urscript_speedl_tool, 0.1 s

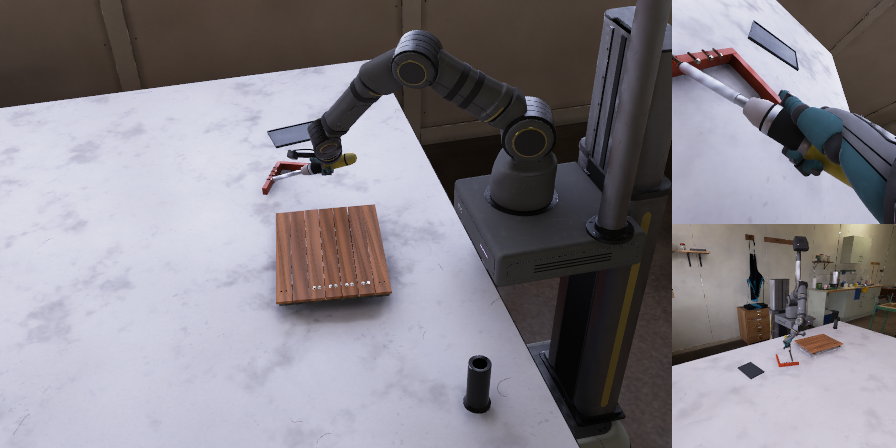R -87 1010 1550, -8 100 -1, 17 3 99, 0, tips 57 80 66, 18 26 63, 4 23 52. Base. Camera 1802, -4 59 80, 100 6 0

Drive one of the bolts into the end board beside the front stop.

speedl(in_tool([0.009, 0.002, 0.007, 0.00, 0.00, 0.00]), a=5)
rq_move(255)
set_thumb([0.000, 0.000, 0.000])
set_index([0.000, 0.000, 0.000])
set_middle([0.000, 0.000, 0.000])
set_base([0.000, 0.000, 0.00])
